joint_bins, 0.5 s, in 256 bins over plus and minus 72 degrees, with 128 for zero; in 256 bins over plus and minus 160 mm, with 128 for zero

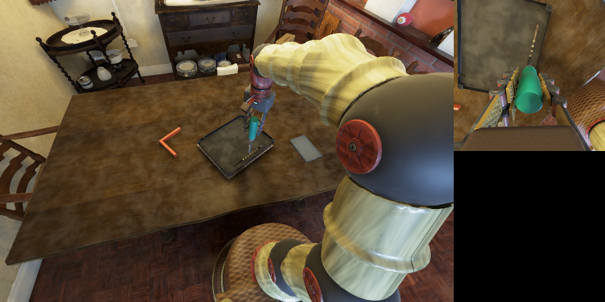R joints 5 -8 24 99 0 64 43, 501 -38 985, 1 -1 -100, -74 -67 -1, 34. Torso joints 46. Base. Camera 45 175 1527, 56 -13 -82, -22 -97 0

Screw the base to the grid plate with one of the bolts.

128 128 128 128 128 128 128 0 128 128 128 128
